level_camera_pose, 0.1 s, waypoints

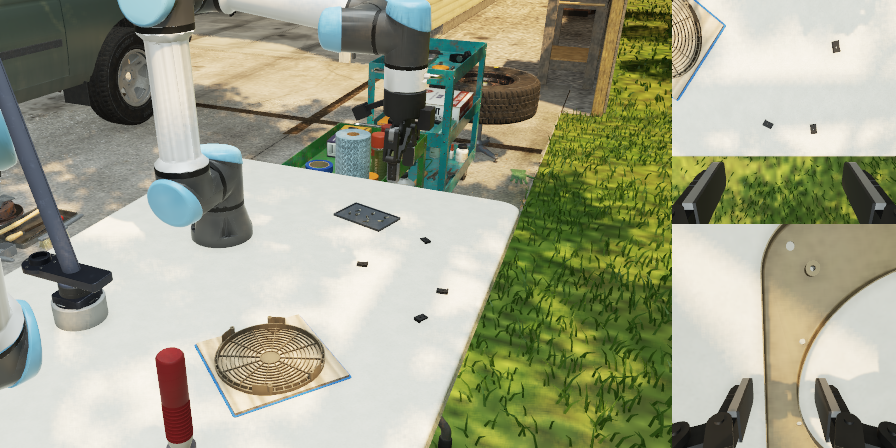R -174 705 280, 0 100 0, -80 0 60, 49. L 125 437 1135, 0 100 0, 39 0 92, 85. Camera 732, 0 44 90, 100 -1 0
R456676320500600500420500560049 L531609534500600500539500592085

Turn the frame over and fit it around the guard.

R456676320500600500420500560009
